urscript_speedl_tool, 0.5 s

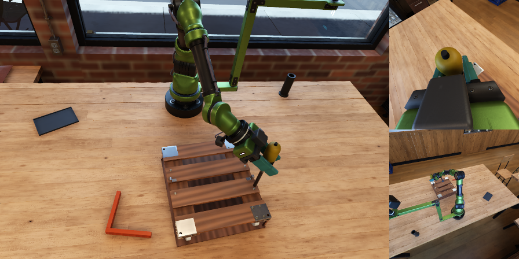R 263 562 395, 78 56 -28, -34 1 -94, 40. Camera 778, 6 74 67, 100 -8 0

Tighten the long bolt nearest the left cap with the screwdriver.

speedl(in_tool([-0.006, -0.099, -0.071, -0.07, 0.00, 0.04]), a=5)
rq_move(191)
